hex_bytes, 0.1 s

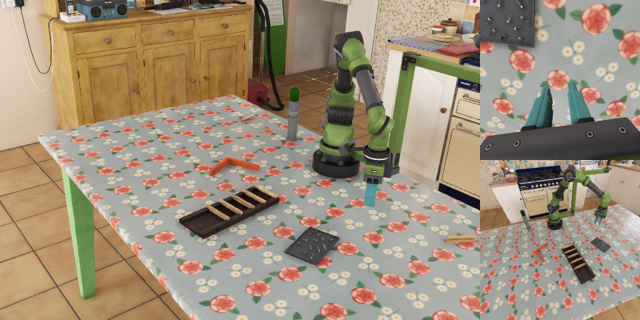R 374 696 1214, 0 100 -1, 29 0 96, 27. Camera 814, 1 43 90, 100 -2 0

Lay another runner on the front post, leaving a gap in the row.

6C681582180080579DB5F
